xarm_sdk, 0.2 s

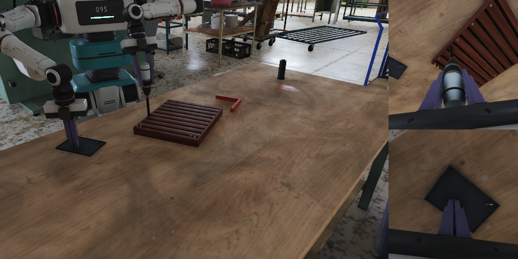R 529 -251 15, 0 0 -100, 34 94 0, 2. L 484 56 183, 34 1 -94, 0 100 1, 37. Base. Camera 1524 -322 559, -77 44 -47, 49 87 0
right.set_servo_cartesian([529.4, -250.7, 15.1, -179.8, 0.0, 160.3])
right.set_gripper_position(10)
left.set_servo_cartesian([484.3, 56.4, 183.3, 179.7, 19.7, 180.0])
left.set_gripper_position(246)
base.move(0.0, 0.0, 0.0)

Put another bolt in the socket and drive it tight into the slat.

right.set_servo_cartesian([529.5, -251.0, 15.2, -179.8, 0.0, 160.3])
right.set_gripper_position(0)
left.set_servo_cartesian([484.2, 56.3, 183.5, 179.8, 19.7, 180.0])
left.set_gripper_position(3)
